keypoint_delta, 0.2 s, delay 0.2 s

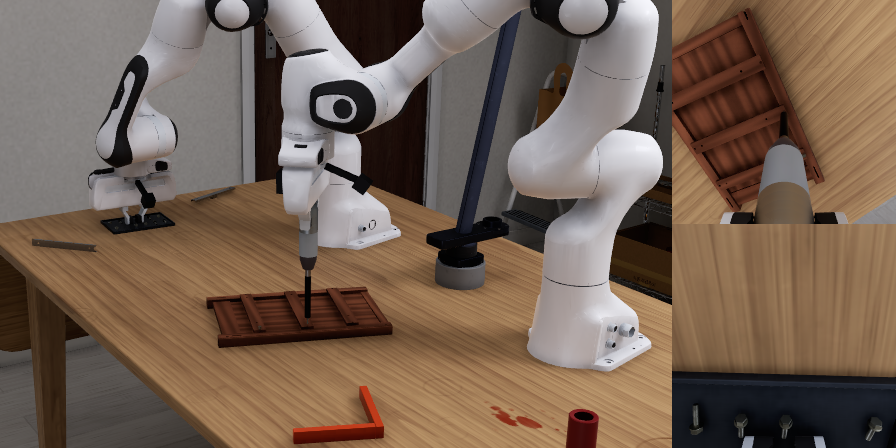R -454 753 2357, 0 100 0, -85 0 -52, 11. L -38 551 1737, 1 100 0, -19 0 -98, 32. Camera 774, 0 31 95, 100 -2 0

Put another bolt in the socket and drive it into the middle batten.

R499503499500499501500499501 L500502500506500532494500469
